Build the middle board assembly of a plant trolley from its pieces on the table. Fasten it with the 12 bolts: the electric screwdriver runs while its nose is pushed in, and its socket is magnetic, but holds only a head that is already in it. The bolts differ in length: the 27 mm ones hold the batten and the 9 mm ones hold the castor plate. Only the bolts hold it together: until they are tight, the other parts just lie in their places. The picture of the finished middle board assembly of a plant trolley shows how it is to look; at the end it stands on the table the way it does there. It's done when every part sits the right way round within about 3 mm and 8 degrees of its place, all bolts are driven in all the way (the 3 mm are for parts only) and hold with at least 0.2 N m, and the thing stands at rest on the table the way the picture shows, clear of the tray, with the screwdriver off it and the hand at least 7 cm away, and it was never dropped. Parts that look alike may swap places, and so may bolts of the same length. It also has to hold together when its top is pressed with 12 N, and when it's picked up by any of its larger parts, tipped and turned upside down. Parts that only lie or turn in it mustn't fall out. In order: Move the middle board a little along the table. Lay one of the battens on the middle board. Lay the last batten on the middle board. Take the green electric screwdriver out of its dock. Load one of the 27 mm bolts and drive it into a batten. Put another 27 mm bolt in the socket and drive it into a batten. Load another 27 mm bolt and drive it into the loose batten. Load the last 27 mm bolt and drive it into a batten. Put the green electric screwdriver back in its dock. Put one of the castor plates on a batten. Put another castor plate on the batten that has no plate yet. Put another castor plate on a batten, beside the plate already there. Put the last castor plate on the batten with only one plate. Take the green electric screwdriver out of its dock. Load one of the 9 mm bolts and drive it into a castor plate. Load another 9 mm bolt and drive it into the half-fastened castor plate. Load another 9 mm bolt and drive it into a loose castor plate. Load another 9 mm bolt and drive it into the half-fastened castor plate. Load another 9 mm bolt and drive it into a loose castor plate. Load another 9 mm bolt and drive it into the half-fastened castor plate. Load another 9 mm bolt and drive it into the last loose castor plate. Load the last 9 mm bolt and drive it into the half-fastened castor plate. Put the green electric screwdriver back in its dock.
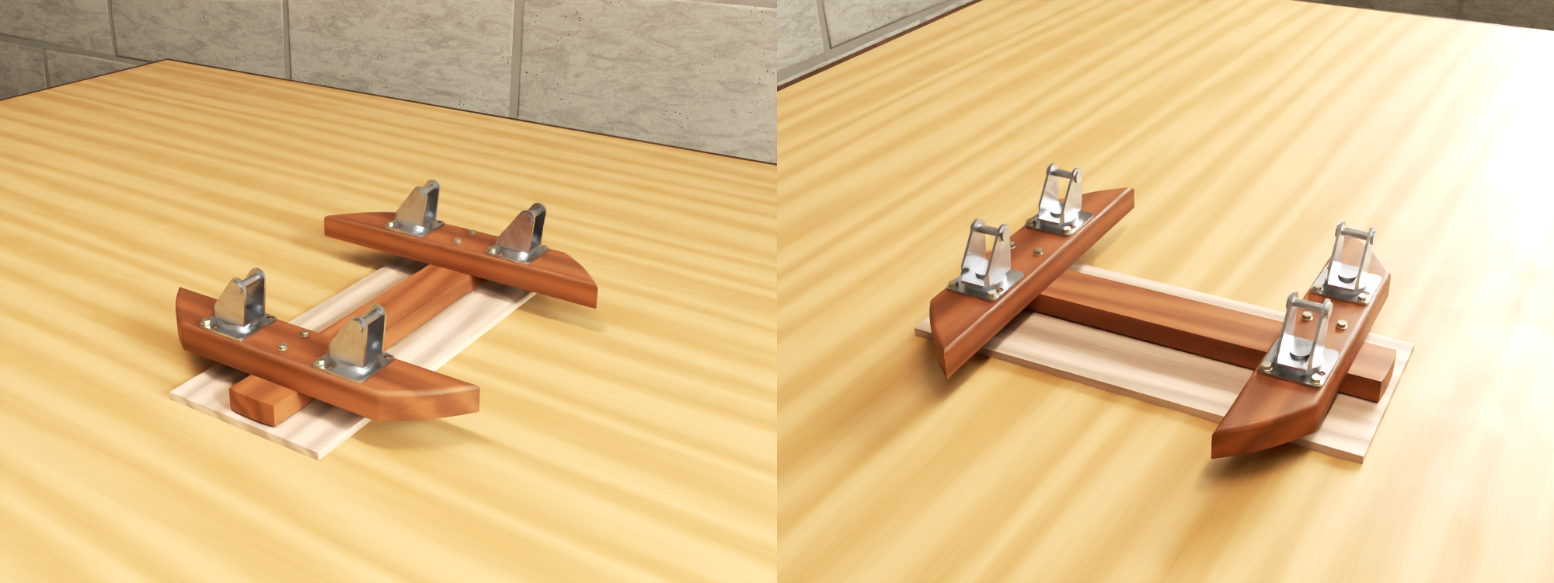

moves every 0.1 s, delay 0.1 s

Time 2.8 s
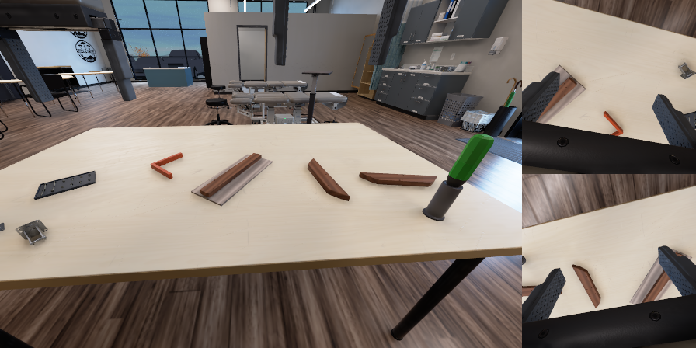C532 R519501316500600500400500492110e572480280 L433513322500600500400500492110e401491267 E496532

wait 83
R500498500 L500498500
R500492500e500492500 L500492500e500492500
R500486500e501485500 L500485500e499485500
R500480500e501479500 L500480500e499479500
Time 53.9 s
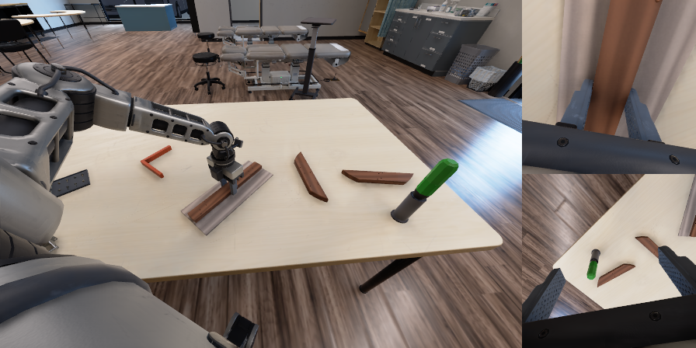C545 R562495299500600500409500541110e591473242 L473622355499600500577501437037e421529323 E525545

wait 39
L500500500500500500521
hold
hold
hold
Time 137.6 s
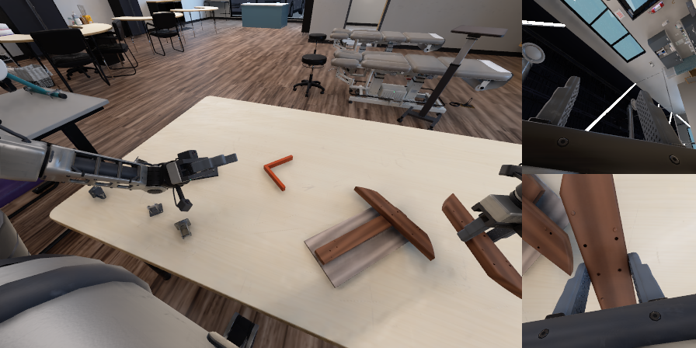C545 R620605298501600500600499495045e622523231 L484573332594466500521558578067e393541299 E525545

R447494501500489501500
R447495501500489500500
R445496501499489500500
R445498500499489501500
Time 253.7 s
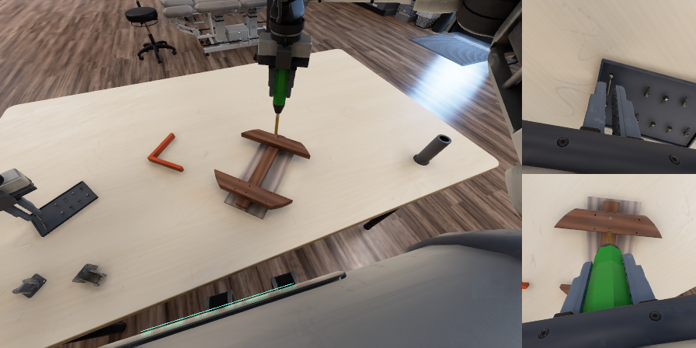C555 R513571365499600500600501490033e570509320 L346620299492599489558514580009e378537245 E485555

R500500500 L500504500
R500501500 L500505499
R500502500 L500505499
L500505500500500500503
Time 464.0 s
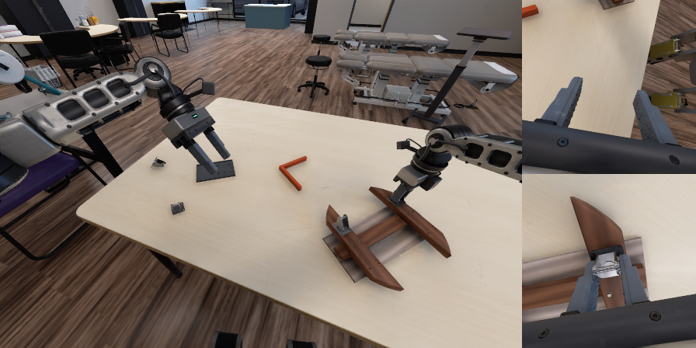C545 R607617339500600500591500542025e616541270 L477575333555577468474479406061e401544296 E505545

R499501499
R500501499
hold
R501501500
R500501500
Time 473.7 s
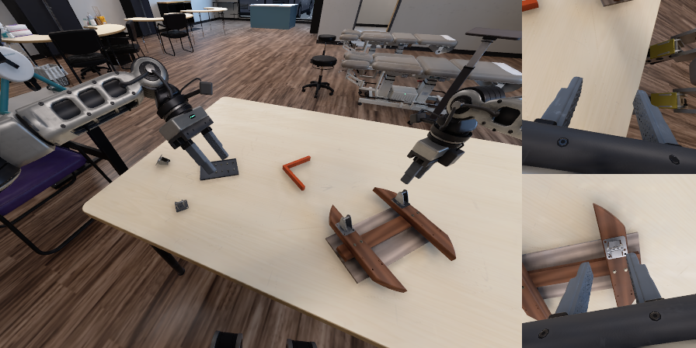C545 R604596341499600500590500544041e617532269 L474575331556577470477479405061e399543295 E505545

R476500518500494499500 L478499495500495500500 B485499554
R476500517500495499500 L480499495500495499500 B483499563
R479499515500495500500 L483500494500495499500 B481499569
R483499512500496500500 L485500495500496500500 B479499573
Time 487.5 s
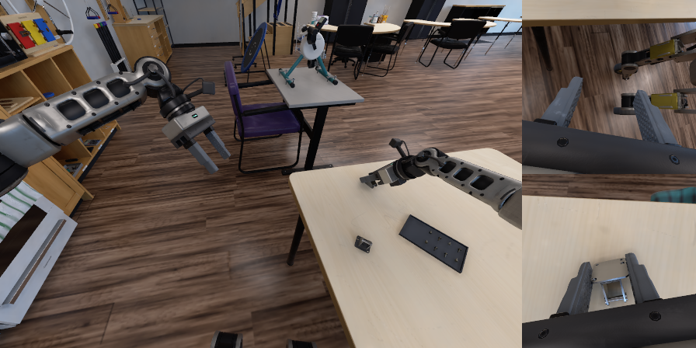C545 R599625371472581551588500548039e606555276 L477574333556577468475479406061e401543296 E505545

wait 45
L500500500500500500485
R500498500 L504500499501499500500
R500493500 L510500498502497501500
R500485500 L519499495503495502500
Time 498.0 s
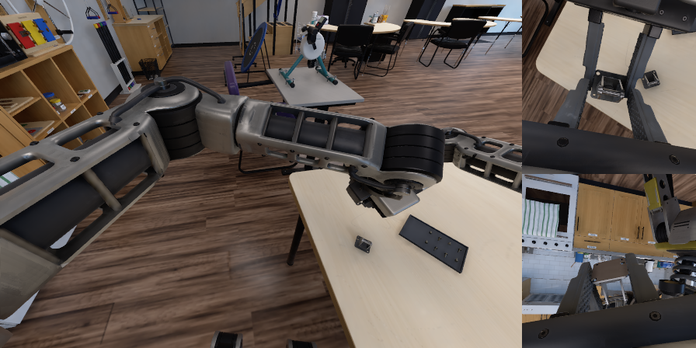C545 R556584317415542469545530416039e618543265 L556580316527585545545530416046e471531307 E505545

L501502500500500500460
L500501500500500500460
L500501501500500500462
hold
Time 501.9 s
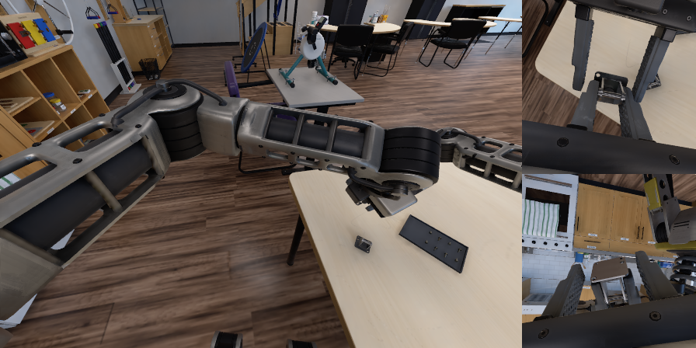C545 R556584317415543469545530416061e618543266 L557581316527585545545530416025e471531307 E505545

R501500500
R504498501
R509495503
R516493506
R520493506501499498500
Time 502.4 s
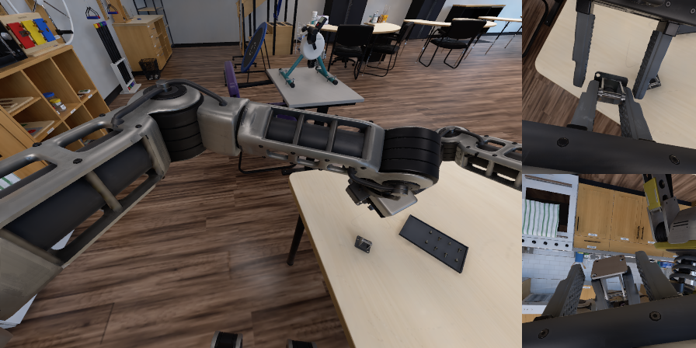C545 R558583317415543469545530416061e618542265 L557581316527585545545530416025e471531307 E505545

R521498504504498493500 L498500500
R519505500507497488484 L494500501499500500500
R514516494510495482500e506486493 L485500502498500501500
R509524490513493477500 L475501503496500502500
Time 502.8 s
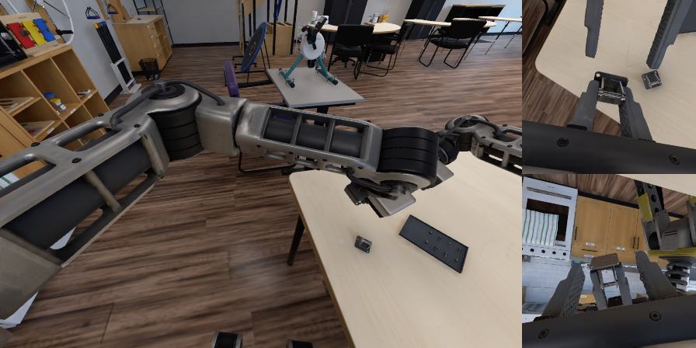C545 R566582319420552470550530419056e619540265 L556581317527585545545530416025e470531308 E505545

R507529488515493473500 L462503505495500503500
R506532488515493472500 L452505506494500504500
R506532487515492471500 L447505507493500505500
R506531488515492471500 L444505507492500505500
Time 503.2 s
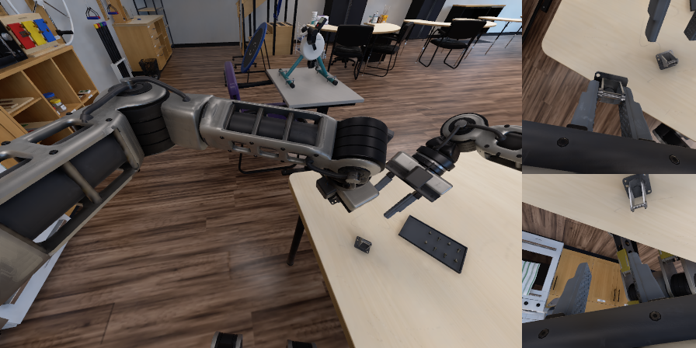C545 R570595314449583477568523431045e622535260 L541583319524589539544526414025e456532311 E505545

R506530489515493473500 L443505507492500505500
R506528490513493477500 L444505507492500505500
R505525493510495482500 L444504507492500505500
R503522495507497487500 L444504507492500505500
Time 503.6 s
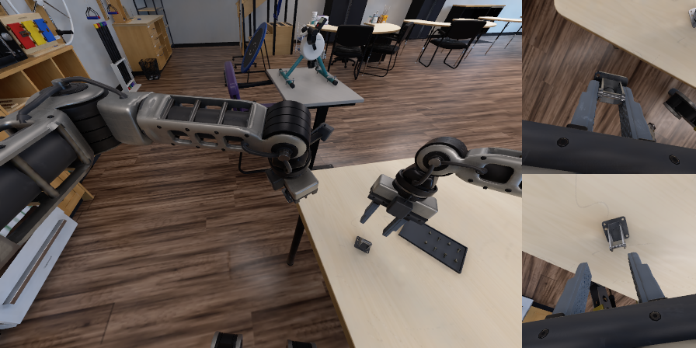C545 R572609309491599495582505443045e623535259 L513585322517595527542518411025e429533310 E505545

R501516498504498493500 L444504507493500505500
R501511499 L444504507493500505500
R501505500 L445504507492500505500
R500502500 L445504508492500505500
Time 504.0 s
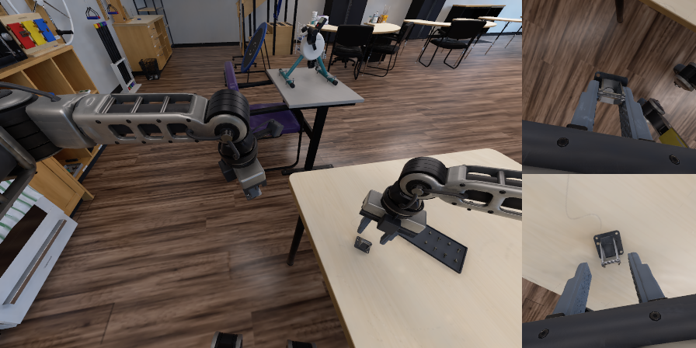C545 R573615308500600500584500445045e622537260 L492587325511598518541512410025e414533305 E505545

L445504508492499505500e467496479
Re500498501 L446504507493500505500
L451503506494500504500e476497481
Re501503499 L459503504494500504500
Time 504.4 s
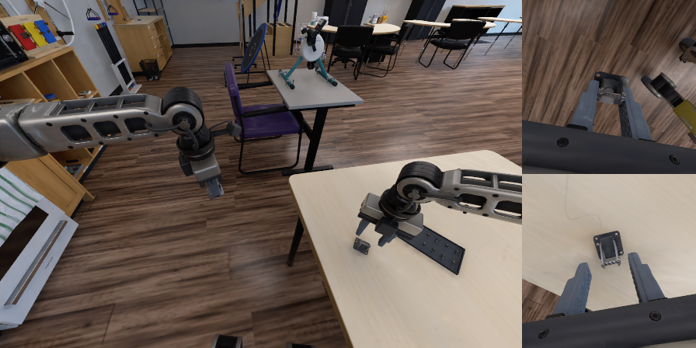C545 R571619308500600500584500446045e621539261 L467592327504600507541504409025e398536295 E505545

R500499501501500500500 L471500503496500503500e489496490
Re501503499 L482502502498500502500
L492499502e497496498
hold
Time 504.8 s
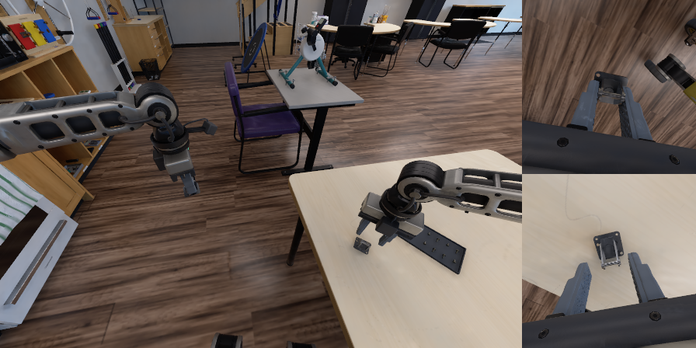C545 R572619307500600500584500446045e621539261 L453592328500600500541500409025e392535289 E505545

R500498500
hold
L500500500
hold
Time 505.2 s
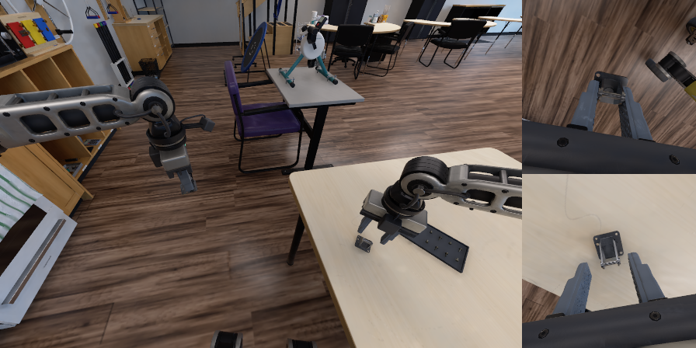C545 R573614308500600500584500445045e622535260 L454588330500600500540500409025e393530291 E505545

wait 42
R500502500
R500504500
R500509500
R500514500
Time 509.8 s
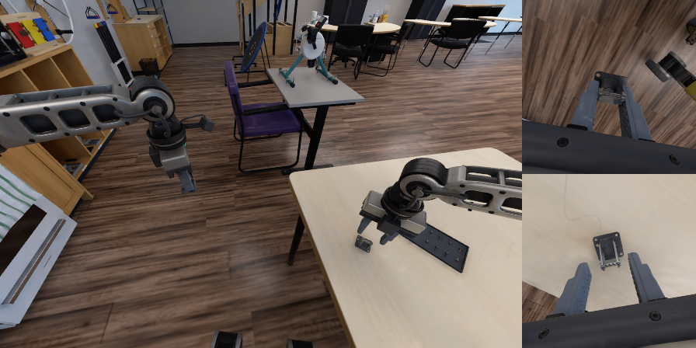C545 R573616308500600500584500445045e622536261 L454588330500600501540501409025e393530291 E505545

R501517500
R501518500
R500515500
R500510500
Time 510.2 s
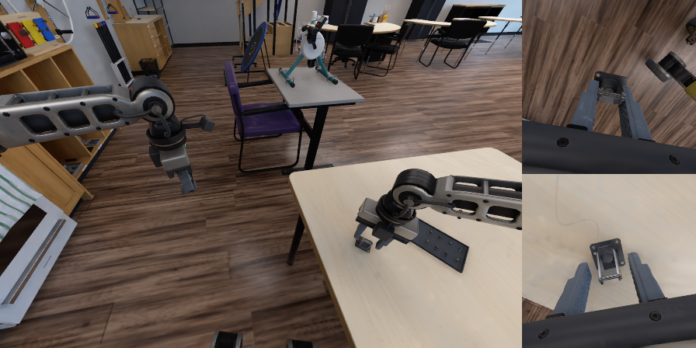C545 R573623308500600500584500445045e621539262 L454588330500600501540501409025e393530291 E505545

R500506500
R500504500
R500502500500499500460
R500501500500499500460
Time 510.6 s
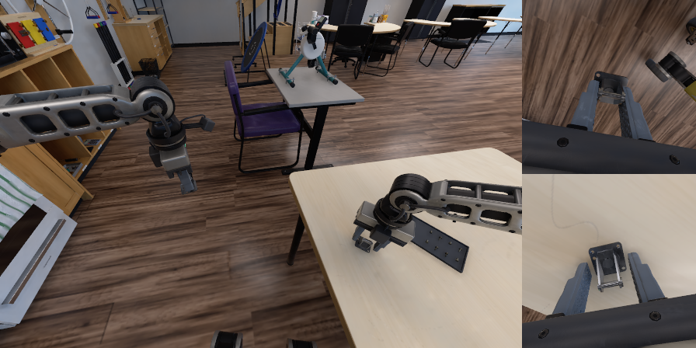C545 R573626308500600500584500445044e620540262 L454588330500600501540500409025e393530291 E505545

R500501500500500500470
hold
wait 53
R500499500
R500495500
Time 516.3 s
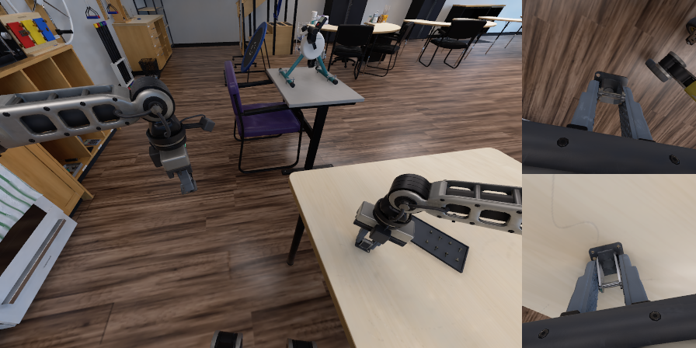C545 R573626308500600500584500446025e620540263 L454588330500600501540500409025e393530291 E505545

R500487500
R500479500
R499471500e503486497
R500464500
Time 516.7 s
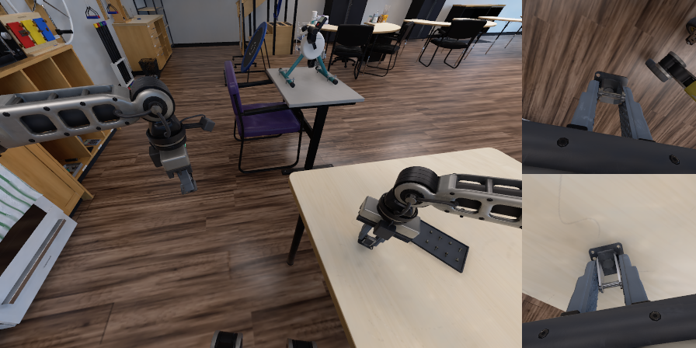C545 R573619308500600500584500446025e621538261 L454588330500600501540500409025e393530291 E505545

R500458500
R500454500
R500454499
R500458499
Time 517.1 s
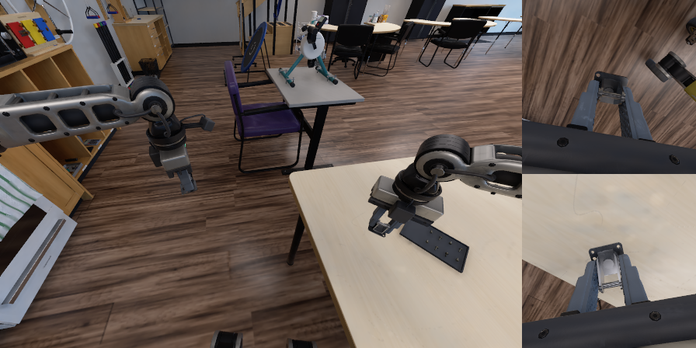C545 R575601307500600500584501446025e625532258 L456589328500600501541500409025e395531289 E505545

R500466499
R500476500
R500486500
R500494501
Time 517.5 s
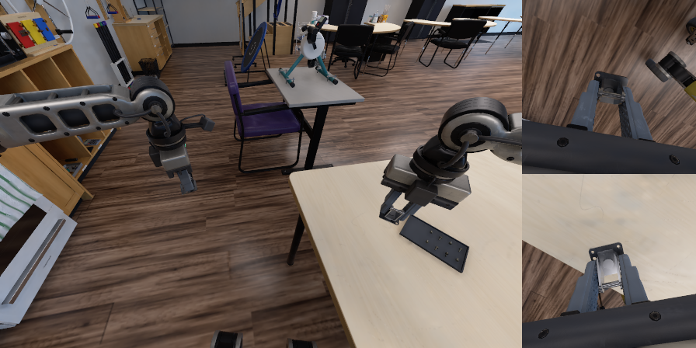C545 R575587307500600500584500446025e626528256 L456589328500600501541500409025e395531289 E505545

hold
hold
hold
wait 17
B498500498
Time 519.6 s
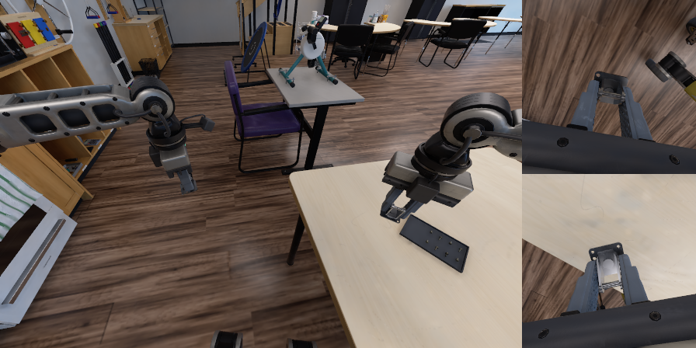C545 R575587307500600500584500446025e626528257 L456589328500600501541500409025e395531289 E505545

R503500497500501500500 L504500501499501500500 B490500489
R508500492500503500500 L511499503500502500500 B477501474
R515499486500505500500 L519498505500504500500 B464501459
R519499482501506500500 L524498506501506500500 B452502447
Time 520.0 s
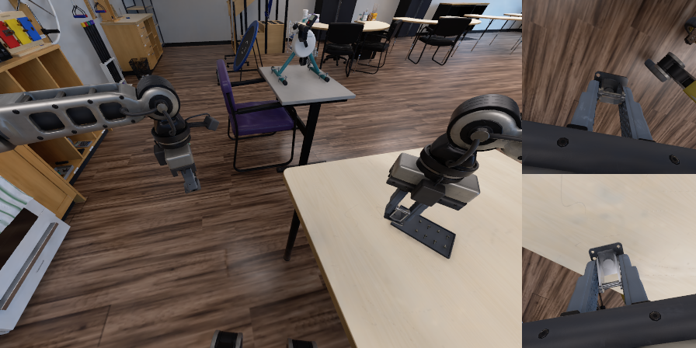C545 R576587301500600500582500442025e625527253 L459589328500600500537500407025e395531290 E505545

R519499483501505500500e508499474 L525499506501506500500 B444503438
R515499485500504500500 L521499505501505500500 B439504432
R511499488499504500500 L515500504500504500500 B438504429
R506500493 L509501502 B439504431
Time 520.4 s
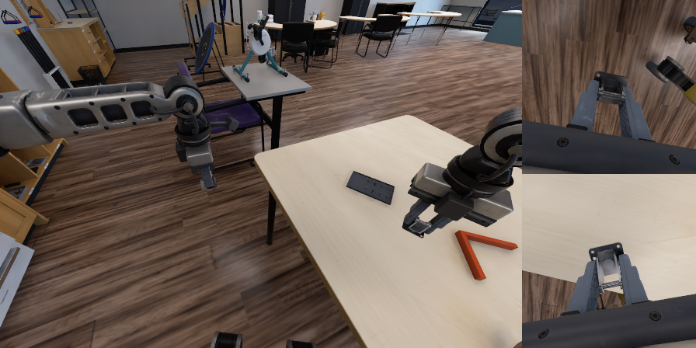C545 R584589294500600500577501437025e628530246 L468591330500600500530500405025e402533296 E505545

L502500501 B444504436
R496499503500499499500 L494500499 B451503444
R491500509500498499500 L488500498500498500500 B461502455
R487501514500496500500 L483500497500496500500 B473501469
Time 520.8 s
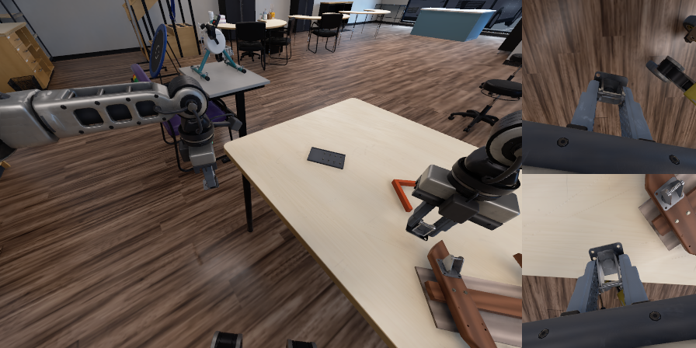C545 R584586296500600500577500436025e629527244 L469588333500600500529500404025e404530300 E505545

R483500517500494500500 L478500495500494500500 B486500484
R481500517500494500500 L475501494500494500500 B498500493
R485500513500496500500 L480501495499495500500 B504500490
R495500506 L493501498499498500500 B507500480
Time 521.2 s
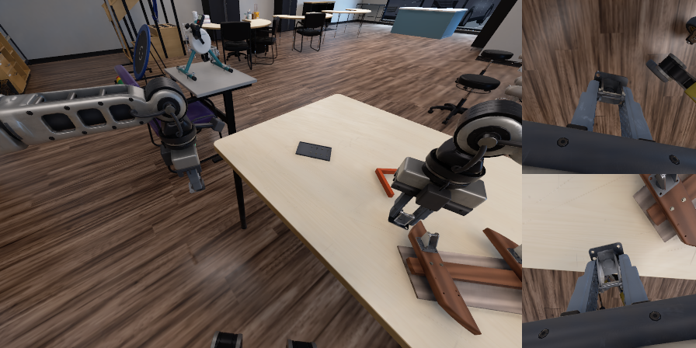C545 R576590303500600500582500443025e626530251 L458591329500600500538500407025e397533291 E505545

R505500496500501500500 L507500501500502500500 B509499469
R511500490500503500500 L515499504500504500500 B512499459
R512500489500504500500 L516500506500504500500 B514499451
R512500489500504500500 L515500506500504500500 B516499443
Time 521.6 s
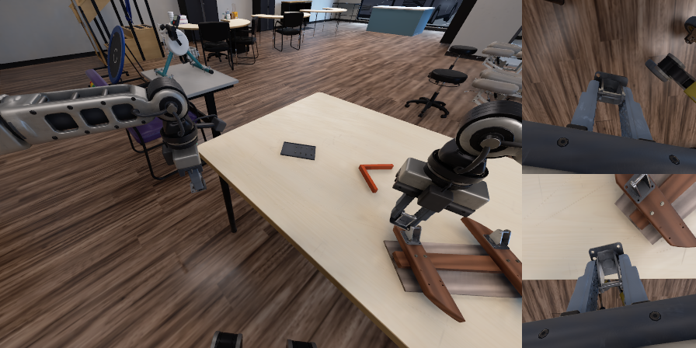C544 R580588303500600500579500438025e627529248 L464590336500600500532500405025e401532301 E505545

R510500489500504500500 L514500505500504500500 B518499436
R509500490500504500500 L514499504500504500500 B520499430
R508500492499503500500 L512499504500503500500 B522499426
R507500493499502500500 L509499503501502500500 B523498422
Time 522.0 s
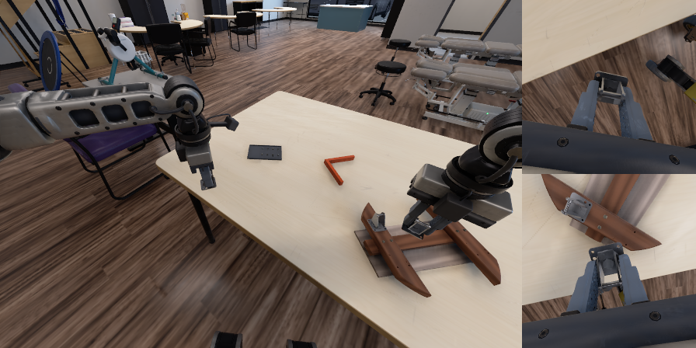C545 R583588298500600500576500434025e628529245 L469590336500600500527500404025e402532299 E505545

R505500494500502500500 L508500502501502500500 B524498420
R504500496 L506500501 B524498420
R502500498500501500500 L503500501 B523499421
R500500500 L500500500 B522499423
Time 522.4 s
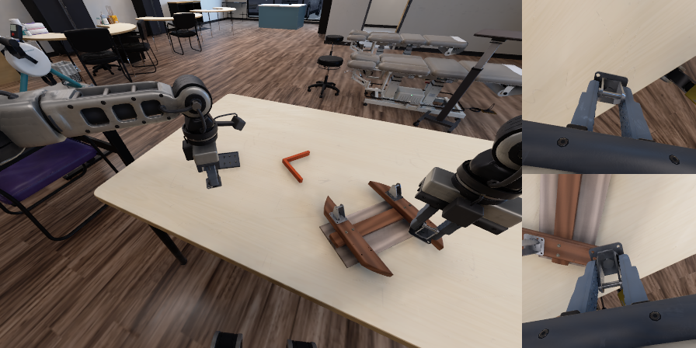C545 R589588293500600500572500430025e631530234 L477590338500600500522500403025e412533307 E505545

R499499501 L498499499 B521498426
R498499503500499500500 L496499498500499500500 B520498431
R496500505500498500500 L494500498500498500500 B519499437
R493500507500497500500 L490500497500497500500 B517500445
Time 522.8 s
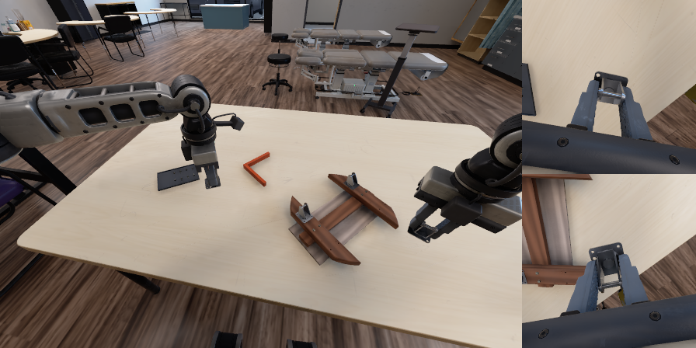C545 R585588297500600500574500433025e629529239 L472589337500600500526500403025e407532305 E505545

R491499508500497500500 L487500497500497500500 B514499453
R491499509500497500500 L487499496500497500500 B511499461
R490500510500496500500 L487499494500497500500 B508500471
R488500511500496500500 L484500494500496500500 B505500481
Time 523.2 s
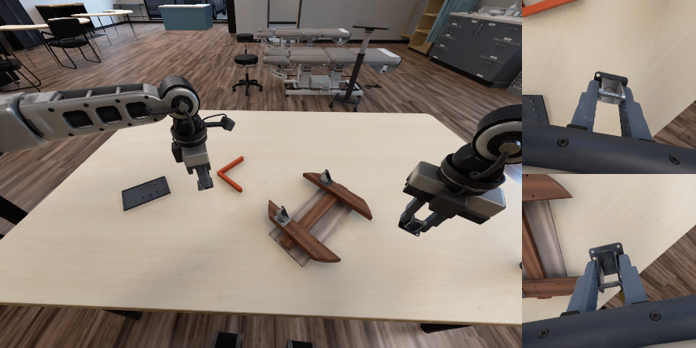C545 R584586302500600500578500438025e631527247 L468588335500600500532500405025e405530300 E505545

R486499512500495500500e494495518 L481500494500495500500 B503500491
R487499511501495500500 L483499494500495500500
R489500510501497500500 L486500494500497500500
R493501506500498500500 L491501496500498500500
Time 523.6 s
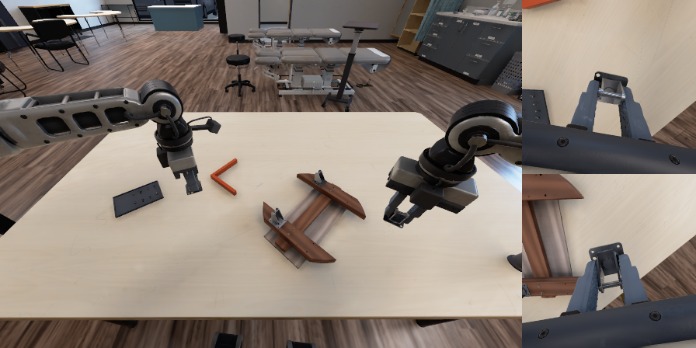C545 R577587307500600500583500445025e628527256 L458589331500600500540500408025e397531292 E505545

R497500503 L496499498
hold
hold
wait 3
L500500500
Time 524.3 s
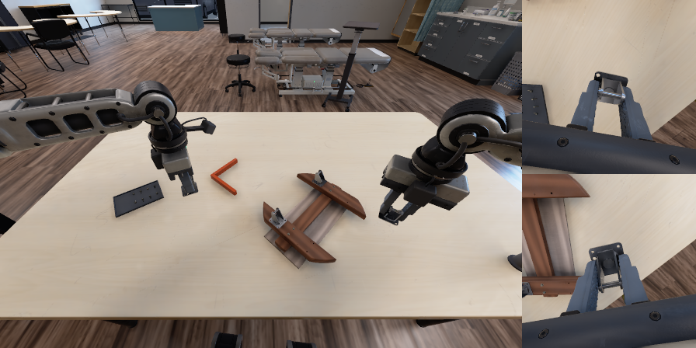C545 R576587308500600500584500445025e627527257 L458589330500600500540500408025e397531292 E505545

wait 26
L502500499500499500500
L507501498500495500500
L514502496500490500500
L523503493500484500500
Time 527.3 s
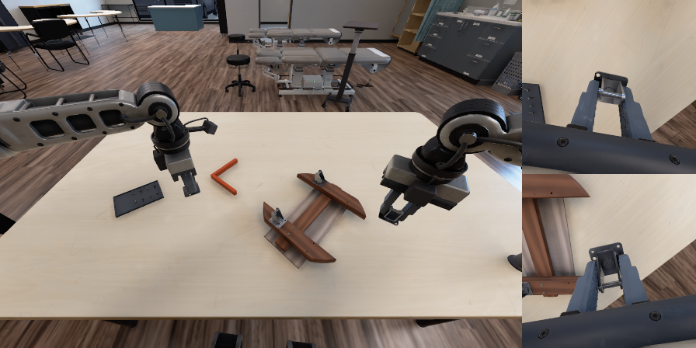C545 R576587308500600500584500445025e627527257 L460589330500600500545500411025e397531292 E505545

L531505490500477500500
L538506487500472500500
L542507485500469500500
L544507485500468500500
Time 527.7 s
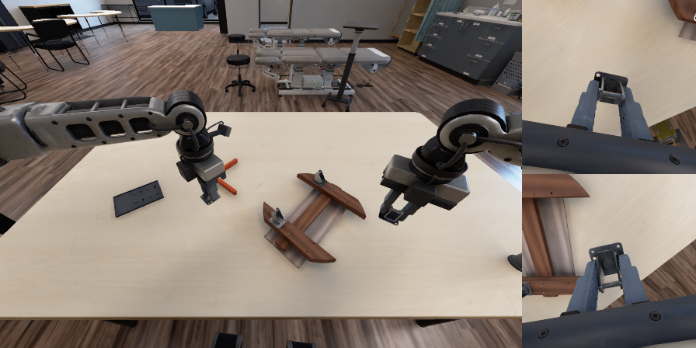C545 R576587308500600500584500445025e627527257 L474591325499600500573500432025e405533299 E505545

L543507486500468500500
L543506486500467499500
L543506487501467499500e536504515
Re500500500 L543506487500468500500
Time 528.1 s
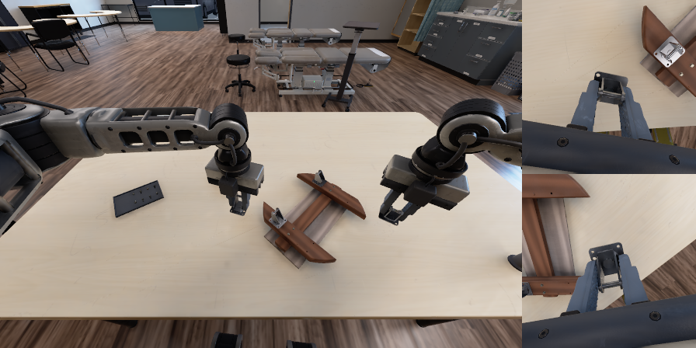C545 R576587308500600500584500445025e627528257 L495595318500600500598500480025e424536308 E505545

L543506487500468500500
L543507486500467500500
L542508486500467500500
L543506487500468499500
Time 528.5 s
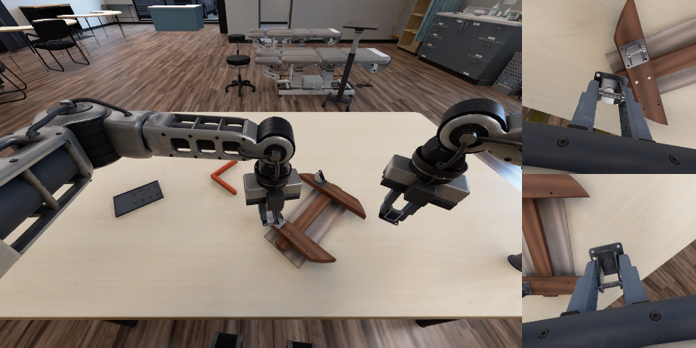C545 R576587308500600500584500445025e627527257 L513598312499600499596501528025e442539312 E505545

L541507487501469499500
L536510488501472500500
L530513490500477500500
L522517493500484499500
